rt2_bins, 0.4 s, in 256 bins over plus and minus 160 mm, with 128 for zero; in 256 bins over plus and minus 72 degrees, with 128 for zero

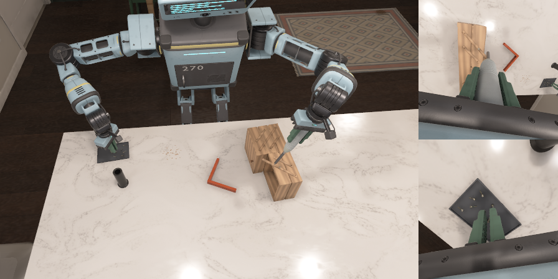R 352 -438 61, 1 4 -100, 91 -41 -1, 7. L 573 284 343, 0 -28 -96, 0 -96 28, 32. Base. Camera 1159 -60 1166, -60 4 -80, 8 100 -1

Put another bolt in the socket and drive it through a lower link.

0 128 117 122 125 128 126 235 154 174 128 133 128 128 252 128 128 128
